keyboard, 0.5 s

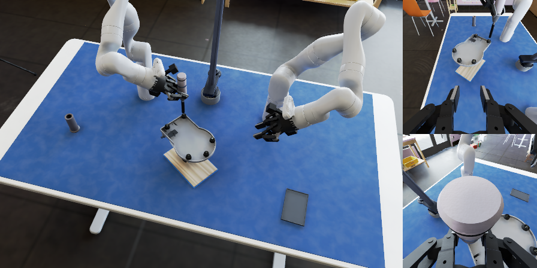R -63 960 901, 74 64 21, 27 0 -96, 35. L 230 959 714, -69 70 17, 24 0 97, 39. Camera 1309, 1 81 59, 100 -2 0

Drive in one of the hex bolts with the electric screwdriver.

R> f9 x35
